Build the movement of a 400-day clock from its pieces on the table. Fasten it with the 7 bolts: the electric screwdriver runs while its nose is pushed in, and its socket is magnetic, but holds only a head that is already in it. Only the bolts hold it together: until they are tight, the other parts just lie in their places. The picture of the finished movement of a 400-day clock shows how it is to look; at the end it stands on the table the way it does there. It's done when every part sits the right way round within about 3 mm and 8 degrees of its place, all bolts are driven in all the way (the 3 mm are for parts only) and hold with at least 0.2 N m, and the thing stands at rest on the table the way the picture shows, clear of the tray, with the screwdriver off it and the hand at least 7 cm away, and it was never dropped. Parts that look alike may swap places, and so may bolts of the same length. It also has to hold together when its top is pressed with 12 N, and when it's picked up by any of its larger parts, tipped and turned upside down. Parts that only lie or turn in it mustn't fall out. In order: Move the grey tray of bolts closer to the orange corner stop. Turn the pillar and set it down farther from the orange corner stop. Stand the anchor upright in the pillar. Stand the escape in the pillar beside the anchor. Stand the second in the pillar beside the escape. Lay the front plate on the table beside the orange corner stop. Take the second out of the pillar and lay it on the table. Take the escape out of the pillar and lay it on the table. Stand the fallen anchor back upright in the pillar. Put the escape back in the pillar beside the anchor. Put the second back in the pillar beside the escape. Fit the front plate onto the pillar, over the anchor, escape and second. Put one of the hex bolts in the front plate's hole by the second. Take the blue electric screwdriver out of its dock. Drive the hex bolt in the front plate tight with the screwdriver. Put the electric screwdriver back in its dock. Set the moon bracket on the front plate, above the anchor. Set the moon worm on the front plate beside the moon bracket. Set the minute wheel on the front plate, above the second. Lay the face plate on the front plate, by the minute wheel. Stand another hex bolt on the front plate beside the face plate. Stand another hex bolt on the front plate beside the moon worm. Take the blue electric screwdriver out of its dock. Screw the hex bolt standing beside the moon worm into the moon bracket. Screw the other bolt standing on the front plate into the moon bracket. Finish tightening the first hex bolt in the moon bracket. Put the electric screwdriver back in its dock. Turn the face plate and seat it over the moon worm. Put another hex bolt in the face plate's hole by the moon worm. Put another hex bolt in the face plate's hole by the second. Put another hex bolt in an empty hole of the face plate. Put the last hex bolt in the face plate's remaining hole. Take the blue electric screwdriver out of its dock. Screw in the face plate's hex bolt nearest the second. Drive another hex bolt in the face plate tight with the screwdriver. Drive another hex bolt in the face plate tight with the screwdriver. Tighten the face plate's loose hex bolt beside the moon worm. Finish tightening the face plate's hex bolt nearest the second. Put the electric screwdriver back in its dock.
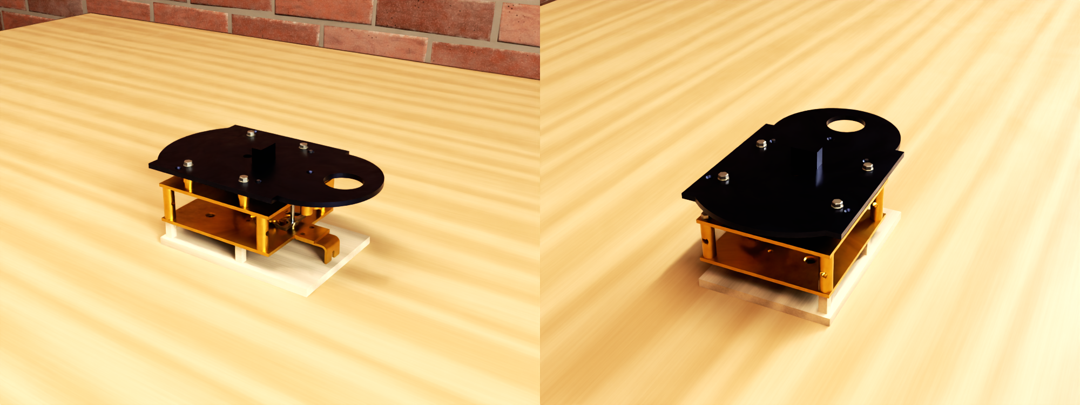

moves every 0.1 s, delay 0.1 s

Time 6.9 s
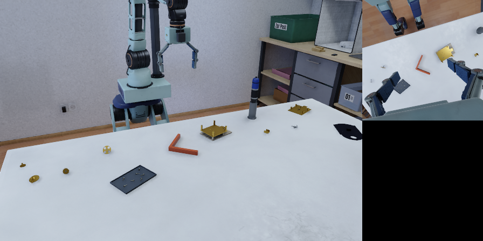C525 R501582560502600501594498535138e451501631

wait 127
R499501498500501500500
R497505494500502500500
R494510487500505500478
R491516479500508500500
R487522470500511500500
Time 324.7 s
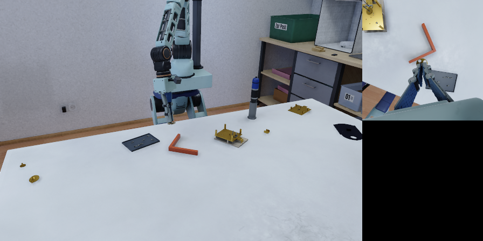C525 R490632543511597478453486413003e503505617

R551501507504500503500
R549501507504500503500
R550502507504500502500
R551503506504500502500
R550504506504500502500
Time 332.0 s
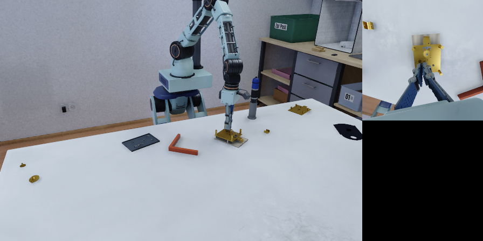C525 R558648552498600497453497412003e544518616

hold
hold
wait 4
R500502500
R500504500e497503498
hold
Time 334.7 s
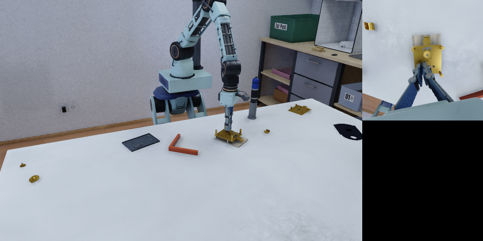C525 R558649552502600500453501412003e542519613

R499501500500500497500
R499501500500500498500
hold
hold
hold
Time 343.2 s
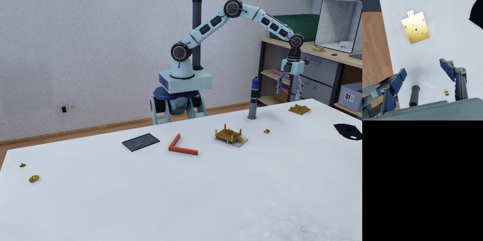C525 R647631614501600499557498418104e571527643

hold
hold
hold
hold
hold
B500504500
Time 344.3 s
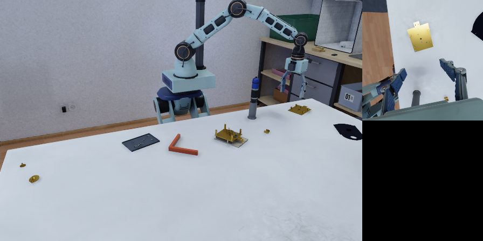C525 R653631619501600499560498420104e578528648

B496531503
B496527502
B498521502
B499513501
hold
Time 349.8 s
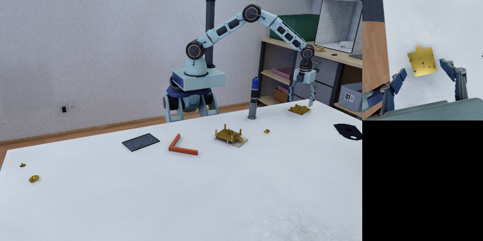C525 R672649629507600503562498421104e596534652

R501506501
hold
hold
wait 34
R500501500
R500503501
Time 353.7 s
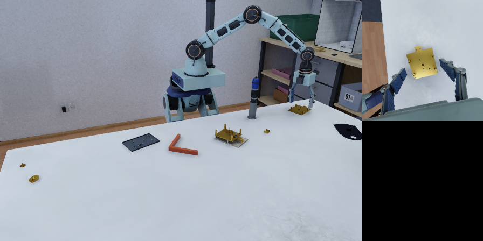C525 R672651629507600503562498421104e597536652

R500506501
R501509501
R501512501
R501512500
R501510500
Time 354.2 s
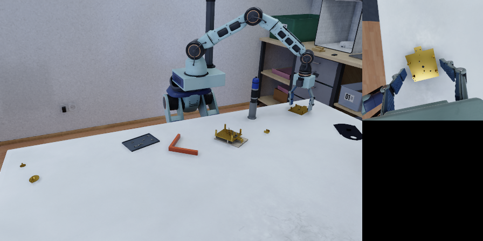C525 R673656629507600503562498421104e599538652

R501505500
R500503500
R500502500
R500501500
hold
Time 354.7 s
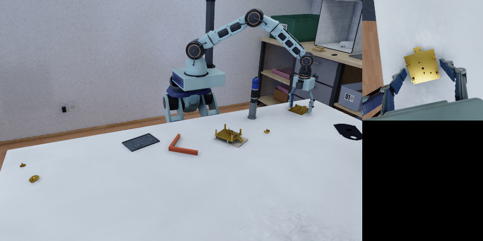C525 R673658629507600503562498421104e600540651

hold
R500500500500500500469
hold
hold
hold
hold
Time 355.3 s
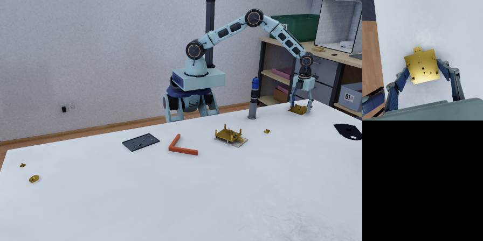C525 R673658629507600503562498421087e600540651

hold
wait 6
R500499500
R500495500
R500490500
R500485500
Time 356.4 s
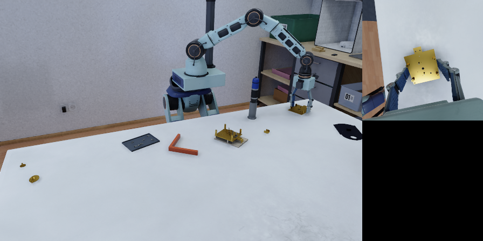C525 R673657629507600503562498421087e600539651

R500484500
R500486500
R500491500
R500495500
hold
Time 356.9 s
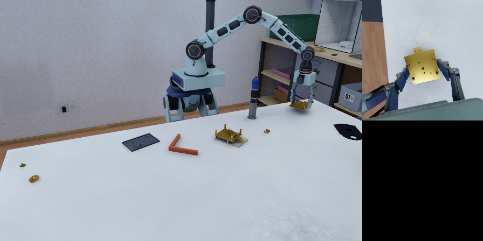C525 R673651629507600503562498421087e598536652

hold
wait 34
R498499498
R495498495
R489496489
R481494481500501501500
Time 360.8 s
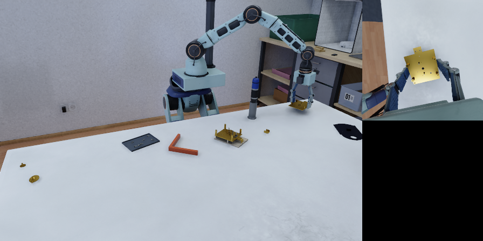C525 R672650628507600503562498421087e597535652

R473492474
R468490468500501501500
R465490466500502501500
R464491465
R464491466500501501500
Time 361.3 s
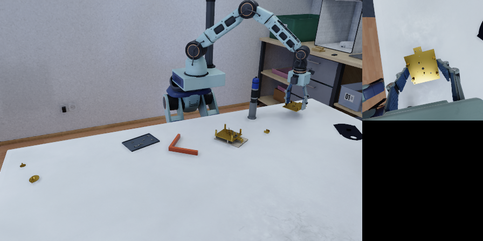C525 R659647616507600503560498420087e589528646

R463491466499502501500
R463492466
R462493466500502501500
R463493468
R462493468500501501500
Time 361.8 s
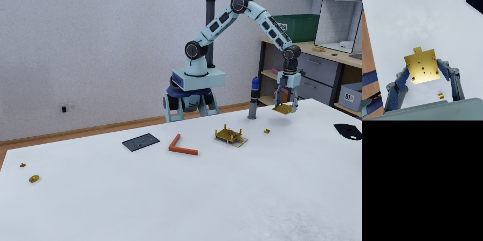C525 R637642595506600502558498418087e579521638

R461493468499502501500
R461494468
R460494469500501501500
R460493471500502501500
R459494471
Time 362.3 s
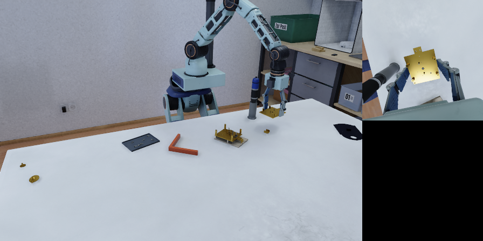C525 R616639577505600502556499417087e569518631

R458494472
R457494472499502501500
R456494473
R456495475500502501500e479498488
R456496475
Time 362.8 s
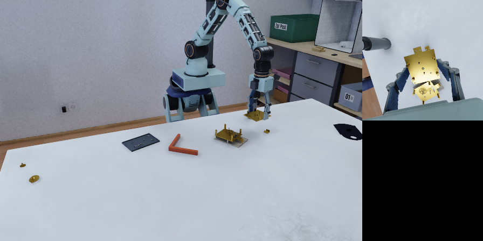C525 R593636562504600501553498415087e559516626

R455496476499501500500
R455496478499502501500
R454495478499502501500
R454497479
R454497481500501501500
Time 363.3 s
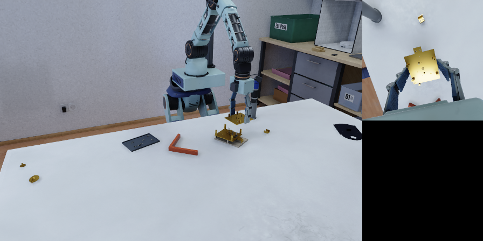C525 R568634549503600500550498414087e548516620

R453496481500502501500
R453496481499502501500
R451498482499502500500
R452498483
R452497484499501501500
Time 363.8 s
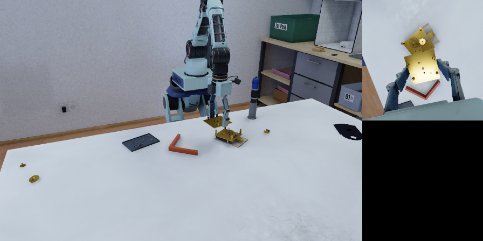C525 R542633539503600499548498412087e538519614

R452497484499502501500
R453499484500502501500
R454500484500502501500
R461501486
R469500489
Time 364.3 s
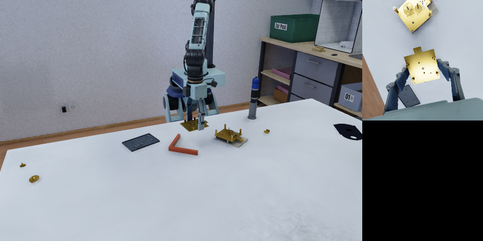C525 R517632530502600499545499411087e528524607

R479500493499501501500
R488500497
hold
hold
hold
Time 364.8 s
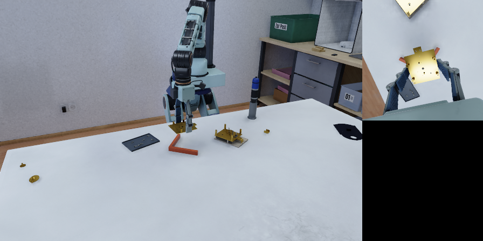C525 R506633526501600498544498410087e523527605

hold
hold
B500499500
B500495500
B500487500
R499499500500500499500 B500479500
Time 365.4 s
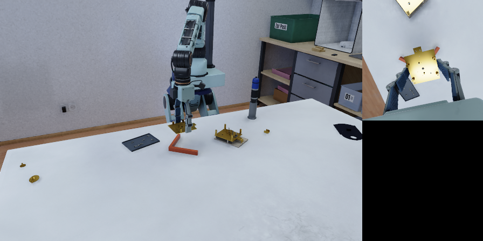C525 R505633526501600498544498410087e522527604

B500473500
B500470500
B499469500
R501500500 B499469500
B500472500
